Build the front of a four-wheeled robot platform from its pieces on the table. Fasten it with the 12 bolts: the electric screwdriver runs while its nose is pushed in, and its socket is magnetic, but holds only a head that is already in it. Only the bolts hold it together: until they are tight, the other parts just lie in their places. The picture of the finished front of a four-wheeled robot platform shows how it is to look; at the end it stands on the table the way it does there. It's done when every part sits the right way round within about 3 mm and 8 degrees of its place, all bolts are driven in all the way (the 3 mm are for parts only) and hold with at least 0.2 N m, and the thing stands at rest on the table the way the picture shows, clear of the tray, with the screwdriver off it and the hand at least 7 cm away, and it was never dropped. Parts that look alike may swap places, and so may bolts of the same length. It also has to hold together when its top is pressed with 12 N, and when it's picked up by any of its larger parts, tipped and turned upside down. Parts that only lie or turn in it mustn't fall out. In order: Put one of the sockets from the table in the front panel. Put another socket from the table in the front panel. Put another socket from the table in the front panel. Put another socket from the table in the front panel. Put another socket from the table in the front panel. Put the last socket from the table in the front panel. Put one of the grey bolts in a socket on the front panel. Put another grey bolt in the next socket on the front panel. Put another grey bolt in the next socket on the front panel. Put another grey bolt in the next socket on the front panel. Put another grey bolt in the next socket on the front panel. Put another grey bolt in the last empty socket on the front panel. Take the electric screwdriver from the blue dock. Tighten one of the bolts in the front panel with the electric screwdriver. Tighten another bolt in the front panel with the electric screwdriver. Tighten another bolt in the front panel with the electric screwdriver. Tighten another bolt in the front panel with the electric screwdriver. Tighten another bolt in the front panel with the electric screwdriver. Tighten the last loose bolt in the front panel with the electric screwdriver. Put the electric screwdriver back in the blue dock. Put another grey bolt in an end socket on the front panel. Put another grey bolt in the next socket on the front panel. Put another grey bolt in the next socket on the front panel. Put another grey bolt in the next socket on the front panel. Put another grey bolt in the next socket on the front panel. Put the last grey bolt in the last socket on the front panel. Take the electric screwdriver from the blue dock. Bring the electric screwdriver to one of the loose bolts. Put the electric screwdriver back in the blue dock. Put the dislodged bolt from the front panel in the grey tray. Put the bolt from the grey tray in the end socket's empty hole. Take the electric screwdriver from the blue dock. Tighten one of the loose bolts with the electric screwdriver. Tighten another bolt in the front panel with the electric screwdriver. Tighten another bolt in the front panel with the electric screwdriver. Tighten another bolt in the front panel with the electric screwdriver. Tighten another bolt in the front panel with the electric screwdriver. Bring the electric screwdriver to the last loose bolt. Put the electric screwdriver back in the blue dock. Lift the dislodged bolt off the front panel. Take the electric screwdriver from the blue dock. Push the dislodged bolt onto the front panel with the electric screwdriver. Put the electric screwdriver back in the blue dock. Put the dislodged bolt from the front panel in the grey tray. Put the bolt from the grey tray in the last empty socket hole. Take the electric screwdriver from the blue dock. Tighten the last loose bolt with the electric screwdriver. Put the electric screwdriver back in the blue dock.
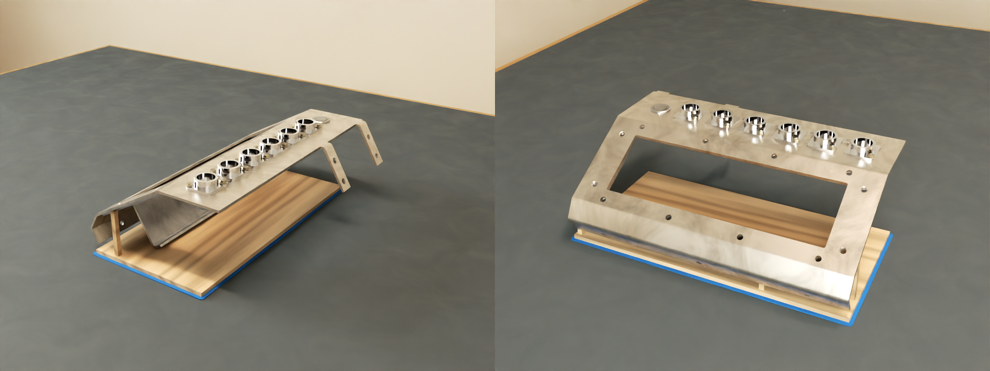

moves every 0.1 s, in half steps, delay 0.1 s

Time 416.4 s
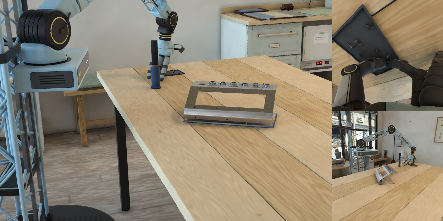C517 R492640846488599502474499403006t500484657i530623658m500513660r470624657e449501768

hold
Rm500495500
Rt500499500i500501499m500499499
Rt500500499i500499501m500498498r500497503
Ri500498502r500496504
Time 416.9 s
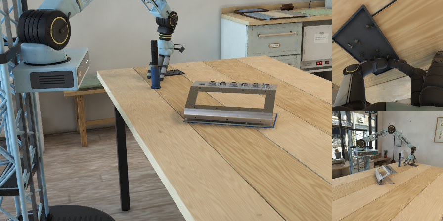C517 R492640846488599502474499403000t500487658i530623659m500510660r470624657e449501768

Rt500501499i500497502m500498499r500495505
Ri500497502r500493506
Rr500496503
Ri500495504r500499501
Rr500499500
Rr500498501
